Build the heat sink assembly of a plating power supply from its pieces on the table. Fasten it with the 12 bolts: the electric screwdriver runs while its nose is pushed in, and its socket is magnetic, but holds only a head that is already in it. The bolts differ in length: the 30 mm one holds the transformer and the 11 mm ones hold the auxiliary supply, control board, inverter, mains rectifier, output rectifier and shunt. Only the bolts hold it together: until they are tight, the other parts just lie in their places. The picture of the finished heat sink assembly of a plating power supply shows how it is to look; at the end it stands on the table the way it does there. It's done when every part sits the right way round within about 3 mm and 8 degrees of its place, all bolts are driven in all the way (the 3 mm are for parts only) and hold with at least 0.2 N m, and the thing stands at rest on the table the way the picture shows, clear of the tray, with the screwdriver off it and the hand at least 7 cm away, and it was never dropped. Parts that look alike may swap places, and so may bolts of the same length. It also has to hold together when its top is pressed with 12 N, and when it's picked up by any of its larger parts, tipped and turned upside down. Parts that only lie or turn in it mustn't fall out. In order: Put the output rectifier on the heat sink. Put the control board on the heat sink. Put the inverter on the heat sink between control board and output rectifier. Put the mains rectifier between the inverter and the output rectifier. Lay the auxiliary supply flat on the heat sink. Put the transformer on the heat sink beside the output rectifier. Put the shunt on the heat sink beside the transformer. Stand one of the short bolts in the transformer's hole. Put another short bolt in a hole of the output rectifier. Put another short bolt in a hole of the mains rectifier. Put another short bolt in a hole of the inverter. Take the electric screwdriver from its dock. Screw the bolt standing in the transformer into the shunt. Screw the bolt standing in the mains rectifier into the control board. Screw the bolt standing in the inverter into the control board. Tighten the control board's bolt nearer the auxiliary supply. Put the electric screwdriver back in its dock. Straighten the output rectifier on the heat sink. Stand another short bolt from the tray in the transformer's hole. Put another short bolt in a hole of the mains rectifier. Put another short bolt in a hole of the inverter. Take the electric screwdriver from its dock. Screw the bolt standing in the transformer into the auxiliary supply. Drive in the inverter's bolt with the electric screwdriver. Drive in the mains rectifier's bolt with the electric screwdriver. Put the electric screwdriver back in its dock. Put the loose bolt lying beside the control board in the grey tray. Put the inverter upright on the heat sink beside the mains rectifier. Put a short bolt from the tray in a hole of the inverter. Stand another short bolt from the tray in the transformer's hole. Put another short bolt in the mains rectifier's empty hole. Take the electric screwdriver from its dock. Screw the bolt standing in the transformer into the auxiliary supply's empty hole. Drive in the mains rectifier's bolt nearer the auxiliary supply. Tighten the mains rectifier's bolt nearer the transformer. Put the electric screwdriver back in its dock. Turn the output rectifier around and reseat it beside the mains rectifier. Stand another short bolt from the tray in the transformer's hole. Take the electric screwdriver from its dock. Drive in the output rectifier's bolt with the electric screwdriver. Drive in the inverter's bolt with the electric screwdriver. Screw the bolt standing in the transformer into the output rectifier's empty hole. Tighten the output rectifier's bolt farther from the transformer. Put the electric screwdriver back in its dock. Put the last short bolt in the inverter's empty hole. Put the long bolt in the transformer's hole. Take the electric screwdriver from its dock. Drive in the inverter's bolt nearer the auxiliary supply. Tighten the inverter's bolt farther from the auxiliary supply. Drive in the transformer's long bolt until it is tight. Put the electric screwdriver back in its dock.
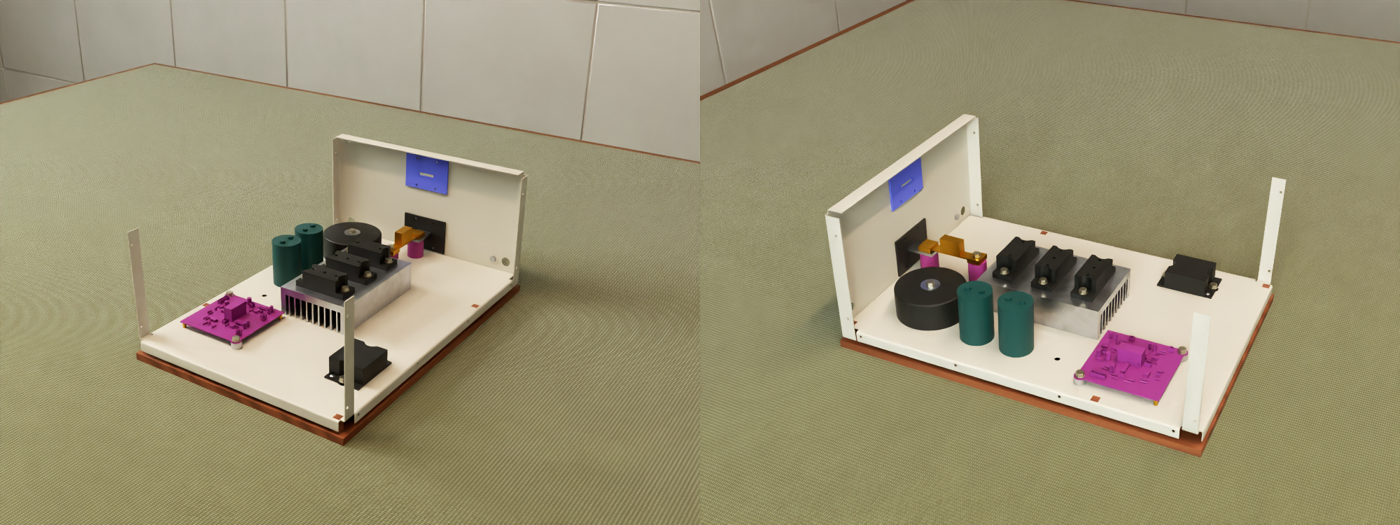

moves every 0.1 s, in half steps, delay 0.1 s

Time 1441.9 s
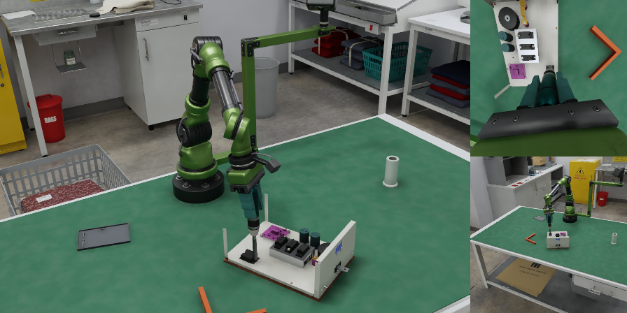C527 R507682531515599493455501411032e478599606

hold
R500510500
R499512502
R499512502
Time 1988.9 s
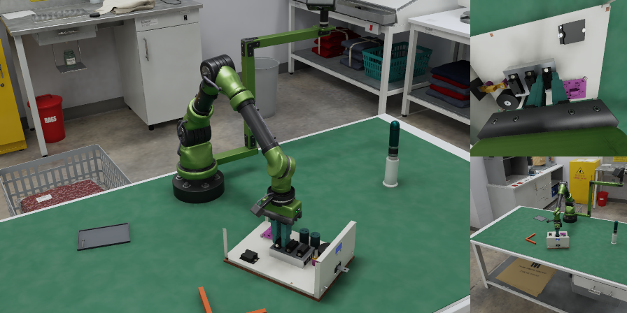C527 R523712540500600500419500558017e485609591

hold
hold
hold
hold
hold
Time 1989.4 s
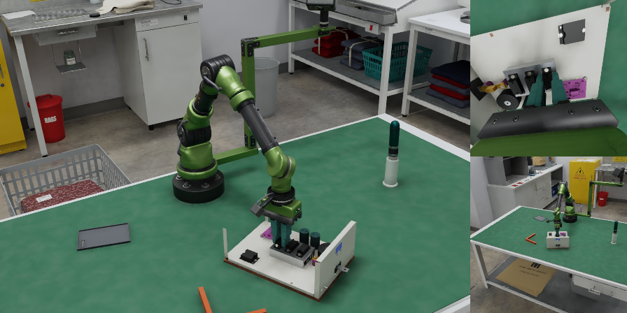C527 R523712540500600500419500558017e485609591

hold
hold
hold
hold
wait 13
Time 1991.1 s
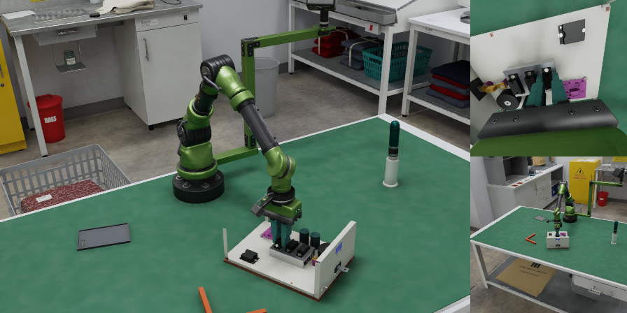C527 R523712540500600500419500558017e485609591

hold
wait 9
R498504499
R498502499
R498502501
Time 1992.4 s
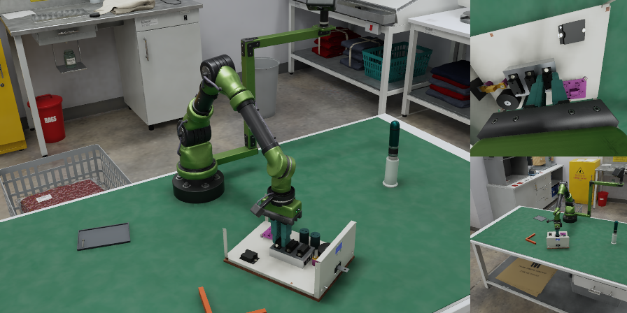C527 R523712540500600500419500558017e485609591

hold
hold
hold
hold
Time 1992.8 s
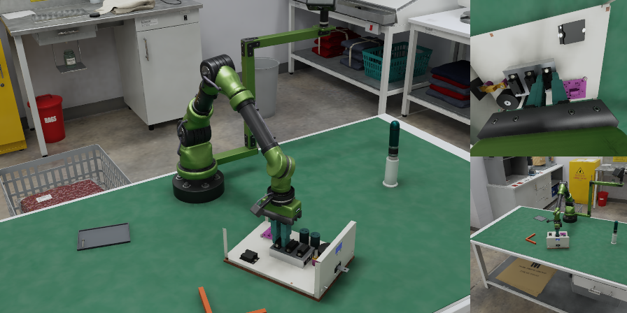C527 R523712540501600500419501558017e485608591

hold
hold
hold
hold
